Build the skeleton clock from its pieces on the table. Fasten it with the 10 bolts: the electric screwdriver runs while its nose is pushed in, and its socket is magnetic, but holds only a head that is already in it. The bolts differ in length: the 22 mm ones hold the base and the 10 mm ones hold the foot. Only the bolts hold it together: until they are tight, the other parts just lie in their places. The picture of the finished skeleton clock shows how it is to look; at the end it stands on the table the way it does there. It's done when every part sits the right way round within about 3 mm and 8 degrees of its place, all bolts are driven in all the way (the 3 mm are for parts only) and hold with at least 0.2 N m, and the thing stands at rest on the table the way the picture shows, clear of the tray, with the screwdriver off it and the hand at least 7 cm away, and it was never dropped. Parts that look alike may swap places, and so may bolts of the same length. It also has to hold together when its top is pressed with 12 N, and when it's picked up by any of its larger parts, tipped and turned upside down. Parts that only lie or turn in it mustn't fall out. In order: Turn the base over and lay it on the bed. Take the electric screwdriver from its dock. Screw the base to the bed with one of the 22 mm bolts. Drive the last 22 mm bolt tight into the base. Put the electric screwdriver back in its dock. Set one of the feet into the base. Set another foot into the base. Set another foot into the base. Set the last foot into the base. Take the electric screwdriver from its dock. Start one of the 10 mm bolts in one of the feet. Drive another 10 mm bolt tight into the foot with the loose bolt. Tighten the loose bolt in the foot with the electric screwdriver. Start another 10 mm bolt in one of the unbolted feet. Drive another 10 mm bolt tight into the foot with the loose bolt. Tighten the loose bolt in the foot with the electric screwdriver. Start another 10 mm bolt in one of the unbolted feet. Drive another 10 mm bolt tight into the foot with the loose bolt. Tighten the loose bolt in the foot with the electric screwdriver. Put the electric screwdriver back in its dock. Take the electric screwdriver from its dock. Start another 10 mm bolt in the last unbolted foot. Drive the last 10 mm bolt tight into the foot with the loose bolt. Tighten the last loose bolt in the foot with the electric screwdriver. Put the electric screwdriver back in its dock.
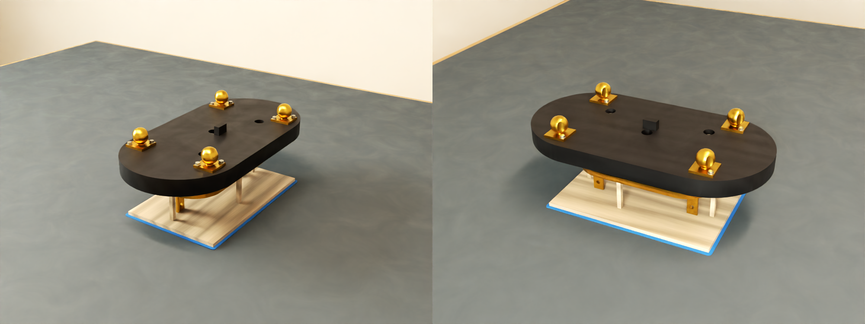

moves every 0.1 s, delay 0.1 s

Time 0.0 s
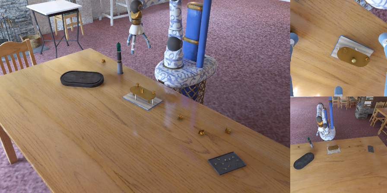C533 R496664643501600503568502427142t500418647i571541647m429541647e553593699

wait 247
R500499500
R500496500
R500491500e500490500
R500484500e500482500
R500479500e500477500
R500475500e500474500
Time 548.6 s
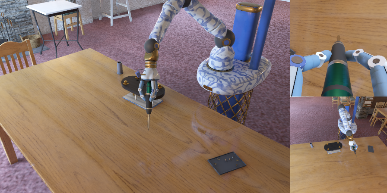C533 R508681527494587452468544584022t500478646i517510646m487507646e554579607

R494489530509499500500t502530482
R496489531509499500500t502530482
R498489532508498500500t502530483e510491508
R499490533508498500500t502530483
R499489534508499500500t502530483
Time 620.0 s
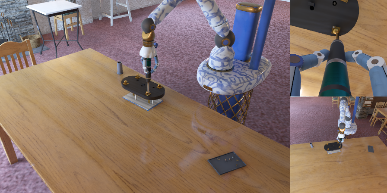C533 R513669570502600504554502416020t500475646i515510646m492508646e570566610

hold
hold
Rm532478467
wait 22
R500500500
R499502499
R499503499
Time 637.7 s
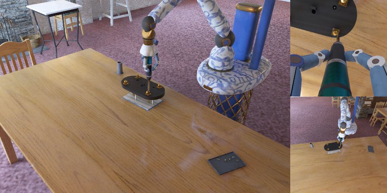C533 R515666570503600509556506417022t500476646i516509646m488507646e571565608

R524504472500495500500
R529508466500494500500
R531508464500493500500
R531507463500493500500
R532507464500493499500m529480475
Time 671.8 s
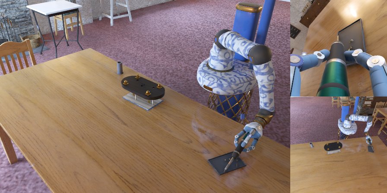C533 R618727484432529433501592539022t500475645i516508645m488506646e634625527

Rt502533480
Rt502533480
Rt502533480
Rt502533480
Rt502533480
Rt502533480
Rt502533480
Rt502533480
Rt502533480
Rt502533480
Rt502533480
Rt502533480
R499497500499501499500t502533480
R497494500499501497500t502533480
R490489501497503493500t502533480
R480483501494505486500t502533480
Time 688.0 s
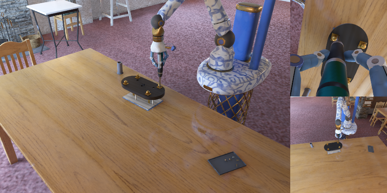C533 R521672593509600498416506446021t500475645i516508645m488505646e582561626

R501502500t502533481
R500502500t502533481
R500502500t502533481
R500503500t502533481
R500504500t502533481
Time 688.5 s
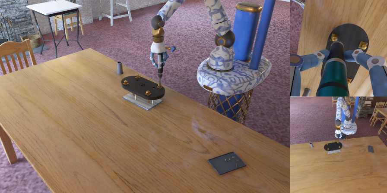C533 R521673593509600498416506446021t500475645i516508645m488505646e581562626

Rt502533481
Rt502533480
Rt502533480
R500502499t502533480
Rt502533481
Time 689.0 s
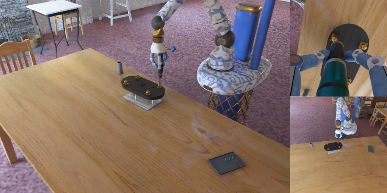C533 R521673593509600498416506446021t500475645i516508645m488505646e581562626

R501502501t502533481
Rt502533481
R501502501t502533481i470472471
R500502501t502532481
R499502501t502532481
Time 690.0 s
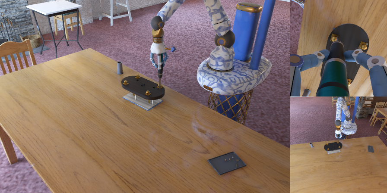C533 R521673593509600498416506446021t500475645i516508645m488505646e580562626

Rt502533481
Rt502533480
Rt502533480
Rt502533480
Rt502533481
Rt502533481
R501500501t502533481
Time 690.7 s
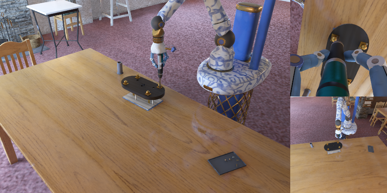C533 R521673593508600498416506446021t500475645i516508645m488505646e581562626

R501499501500500501500t502533480
R501499500499500504500t502532481i470472471
R501500500499500506500t502533480i470472470
Rt502533481i469472469
R499500500500500502500t502533481
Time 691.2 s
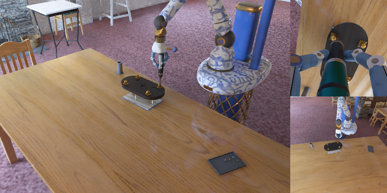C533 R521672593503600497416501446021t500475645i516507645m489505646e584560625

Rt502533481i469473470m520486485
R499500500t502533481
R499498500t502533481
R499496500t502533481
R499493500t502533481i469472469
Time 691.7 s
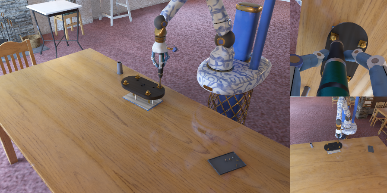C533 R521672593503600497416501446021t500475645i516508645m489505646e584560624

R498490499t502533481
R498488496t502533481i470473471
R498487494t502533481
R498490494t502533481
R498493495t502533481i469473470
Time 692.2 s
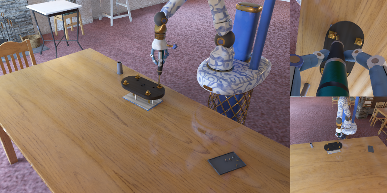C533 R520667591502600497416500446021t500475645i516508645m489505646e587558623

Rt502533481
R500498499t502533481
Rt502533481
Rt502533481
Rt502533481
Rt502533481
Rt502533481
Rt502533481
Rt502533481
Rt502533481
Rt502533481
Rt502533481
Rt502533481
Rt502533481
Rt502533481m520485485
Rt502533481
Rt502533481
Rt502533481
Rt502533481
Rt502533481
Rt502533481
Rt502533481
Rt502533481
Rt502533481
Rt502533481
Rt502533481
Rt502533481
Rt502533481
Rt502533481
Rt502533481
Rt502533481
Rt502533481
Rt502533481
Rt502533481
Rt502533481
Rt502533481
Rt502533481
Rt502533481
Rt502533481
Rt502533481
Rt502533481
Rt502533481
Rt502533481
Rt502533481
Rt502533481
Rt502533481
Rt502533481
Rt502533481
Rt502533481
Rt502533481
Rt502533481
Rt502533481
Rt502533481
Rt502533481
Rt502533481
Rt502533481
Rt502533481
Rt502533481
R501497499500498500500t502533481
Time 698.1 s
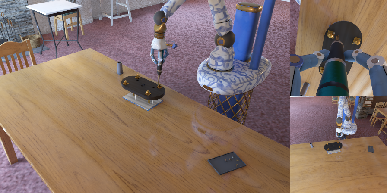C533 R520666590502600497416500446021t500475645i516508645m488505646e587558622

R503495496500495500500t502533481
R508496488500487500500t502533481
R514499479500479501500t502533481e504498498
R519503470500470501500t502533481
R523506465500463500500t502533481
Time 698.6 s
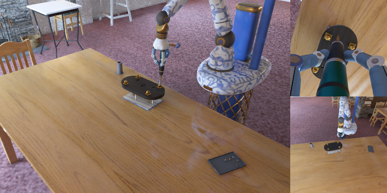C533 R524665584502600498428500430021t500475645i516508645m488505646e589557621

R526508461500459500500t502533481
R527509461500458500500t502533481
R527509462500458500500t502533481i469472469e485506499
R526509462500459500500t502533481
R525509462499459500500t502533481
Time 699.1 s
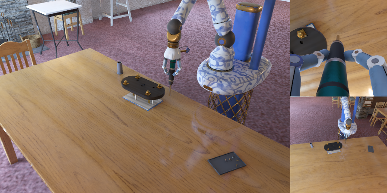C533 R542670562502600500498500400021t500475645i516508645m488505646e585559619

R525508462499459501500t502533481i469472470
R525508462500459501500t502533481
R526508462500459501500t502533481
R525508461500459501500t502533481e471518481
R525508461500458501500t502533481
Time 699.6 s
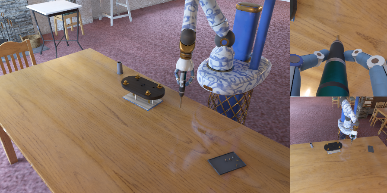C533 R560675542499600501570501429021t500475645i516508645m488505646e572565612

R525508462500458500500t502533481
R525508462500459501500t502533481
R525508462499459501500t502533481
R526509462499459501500t502533481i469472469
R525508463500459501500t502533481m519485485
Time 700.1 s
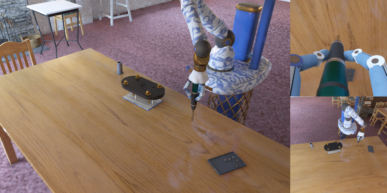C533 R575681525497600501600503502021t500475645i516508645m488505646e558577595

R525507463500459501500t502533481e491526463
R525508463499459501500t502533481
R524509462499458502500t502533481
R524508462499459502500t502533481
R524507462500459502500t502533481e506528463
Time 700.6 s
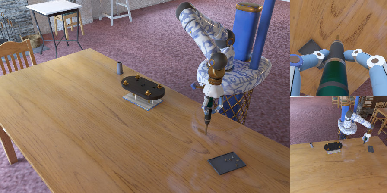C533 R586686507495600498567505574021t500475645i516508645m488505646e554592574

R523508462500459502500t502533481
R523510463499461501500t502533481
R520510469499466501500t502533481
R516509475499473501500t502533481
R510506484499483501500t502533481
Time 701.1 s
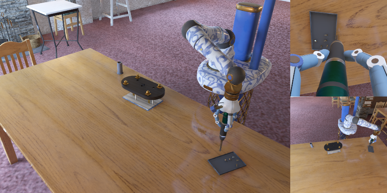C533 R595692488495600496498504600021t500475645i516508645m488505646e560606554

R504503492499492501500t502533481
R501500497499497500500t502533481
Rt502533481
R499498500499500500500t502533481
Rt502533481
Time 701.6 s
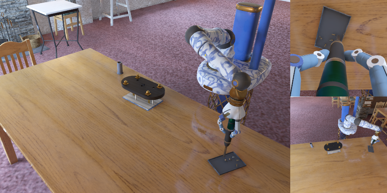C533 R597695483496600494481505598021t500475645i516508645m488505646e563610549

Rt502533481
Rt502533481
Rt502533481
Rt502533481
Rt502533481
Rt502533481
Rt502533481
Rt502533481
Rt502533481
Rt502533481
Rt502533481
Rt502533481
Rt502533481
Rt502533481
Rt502533481
Rt502533481
Rt502533481
Rt502533481
Rt502533481
Rt502533481
Rt502533481
Rt502533481
Rt502533481
Rt502533481
Rt502533481
R502499499t502533481
R503500498t502533481
R504501496t502533481
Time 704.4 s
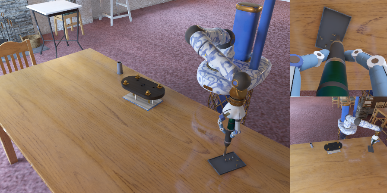C533 R597695482496600494481505598021t500475645i516508645m488505646e563610549

R505502495t502533481
R504502496t502533481
R501502499t502533481e500505498
R500502500t502533481
R500502500t502533481
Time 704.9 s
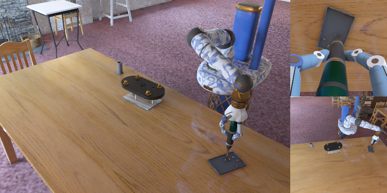C533 R599697481496600494481505598021t500475645i516508645m488505646e565612547

R500502501t502533481
R500501501t502533481
Rt502533481
R500500500t502533481m520486485
Rt502533481
Rt502533481
Rt502533481
Rt502533481
R500500500500501500500t502533481i469472470
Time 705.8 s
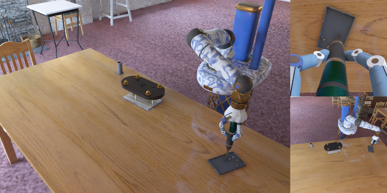C533 R599697481496600494481505598021t500475645i516508645m488505646e565612547

R499500498500504500500t502533481
R499499496500508500500t502533481
R499499493500514500500t502533481
R498499490500520500500t502533481
R497499490500523500500t502533481
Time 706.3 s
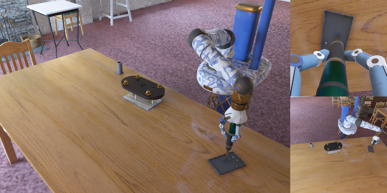C533 R599697479495600495498505600021t500475645i516508645m488505646e566612546

R497499490500525500500t502533481
R497499489500525500500t502533481e508504493
R497500488500524501500t502533481
R496500489499524501500t502533481
R497500489499525500500t502533481i470473470
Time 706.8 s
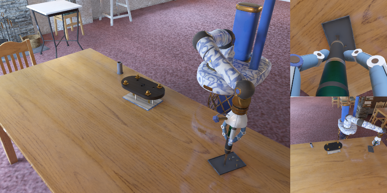C533 R600697472493600499543504590021t500475645i516508645m488505646e571614542

R497500488500525500500t502533481
R496500488500524501500t502533481
R496500488499524501500t502533481
R496500488499524500500t502533481e509509493
R496500489499524500500t502533481
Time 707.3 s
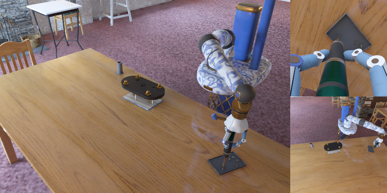C533 R600697464493600502580505559021t500475645i516508645m488505646e578616537

R496500490500522500500t502533481i470473471
R498500492500516500500t502533481i469472470
R499500495499510501500t502533481i470473470
R499500498499505501500t502533481
Rt502533481
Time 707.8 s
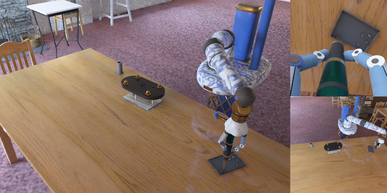C533 R600697459494600504595505531021t500475645i516508645m488505646e582619534

Rt502533481
Rt502533481
Rt502533481
Rt502533481
Rt502533481
Rt502533481
Rt502533481
Rt502533481
Rt502533481
Rt502533481
Rt502533481
Rt502533481m519485485
Rt502533481
Rt502533481
Rt502533481
Rt502533481
Rt502533481
Rt502533481
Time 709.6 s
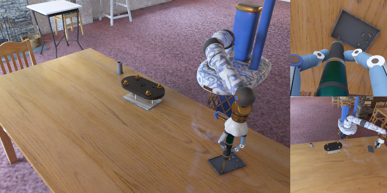C533 R600697459494600504595505531021t500475645i516508645m488505646e582619534

Rt502533481
Rt502533481
Rt502533481
Rt502533481
Rt502533481
Rt502533481
Rt502533481
Rt502533481
Rt502533481
Rt502533481
Rt502533481
Rt502533481
R500500499500501500500t502533481
R500500499500502500500t502533481
R500500498500504500500t502533481
R501500496499506500500t502533481
R501500495499507501500t502533480
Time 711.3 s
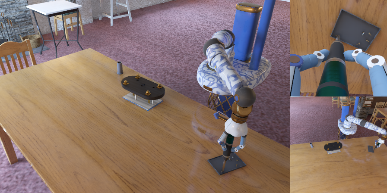C533 R600697458494600504596505527021t500475645i516508645m488505646e583620534

R499500496499506501500t502533481
R497500496499505500500t502533481
R496500497t502533480
R496500497t502533481
R496500497t502533480i470473471
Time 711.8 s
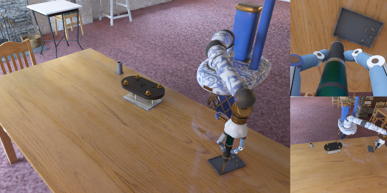C533 R599697455494600504598505518021t500475645i516508645m488505646e585621532

R496500497t502533480
Rt502533481
R499500499t502533481
R499500499t502533481
Rt502533480
Rt502533480
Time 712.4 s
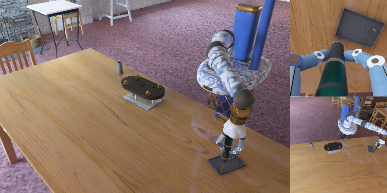C533 R597697455494600504598505518021t500475645i516508645m488505646e586622532

Rt502533480
Rt502533480
Rt502533480
Rt502533480
Rt502533480
Rt502533480
Rt502533480
Rt502533480
Rt502533480
Rt502533480
Rt502533480
Rt502533480
Rt502533480
Rt502533480
Rt502533480
Rt502533480
Rt502533480
Rt502533480
Rt502533480
Rt502533480
Rt502533480
Rt502533480
Rt502533480m519486485
Rt502533480
Rt502533481
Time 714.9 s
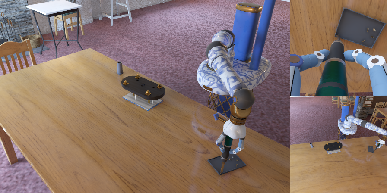C533 R597697455494600504598505518021t500475645i516508645m488505646e586622532

Rt502533481
Rt502533481m519486486
Rt502533481
Rt502533481
Rt502533481
Rt502533481
Rt502533481
Rt502533481
Rt502533481
